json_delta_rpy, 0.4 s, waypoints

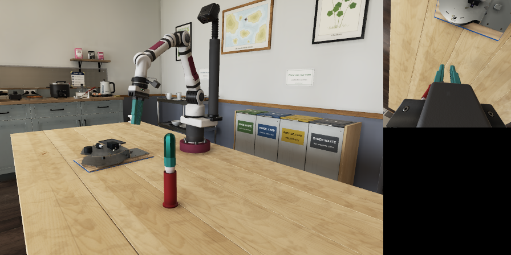R 403 127 213, 19 8 -98, -93 -31 -21, 14. Camera 809 1027 377, -60 -78 -19, -80 61 1

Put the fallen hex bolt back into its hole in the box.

{"arm": {"position": {"x": 14.1, "y": -83.0, "z": -36.9}, "rotation": {"roll": 1.8, "pitch": 5.5, "yaw": -30.8}}}
